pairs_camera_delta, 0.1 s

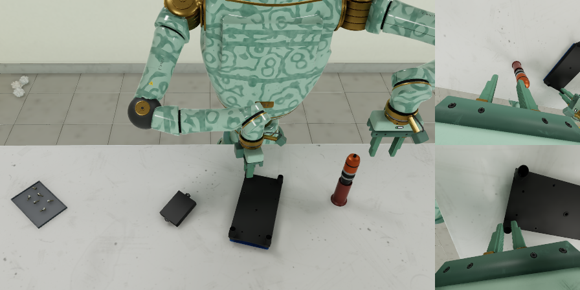R 94 78 1256, -1 71 70, 19 69 -70, 17. L 421 15 1056, -1 69 73, -100 0 -2, 41. Base. Camera 1772, 1 -69 -72

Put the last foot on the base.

R: position x=-1 y=+1 z=+1 grip=+16 | L: position x=+0 y=+0 z=+0 | base forward=+0 left=+0 turn_left=+0.0
